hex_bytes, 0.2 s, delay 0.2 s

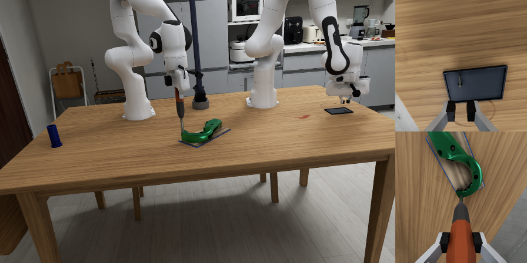R -96 305 1148, 1 100 1, 34 0 -94, 30. L 725 464 1394, -1 100 0, -100 -1 3, 16. Camera 519, -3 38 92, 100 7 0

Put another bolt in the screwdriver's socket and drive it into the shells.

7FF80080F800800800FFF800800800800800800CD7
